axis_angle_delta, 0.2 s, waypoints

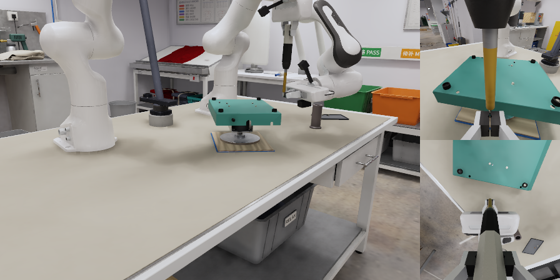R 498 122 373, 3 4 -100, -83 55 0, 28. L 505 131 166, -55 -82 -14, -83 56 0, 1. Camera 1067 -962 345, -61 74 -28, 77 64 2

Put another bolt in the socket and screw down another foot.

right position: 0.1 0.0 -0.3; rotation: 0.65 -0.69 -0.32 0.5; gripper: 0.0
left position: 0.0 -0.1 0.1; rotation: -0.64 0.77 0.01 0.5; gripper: 0.0
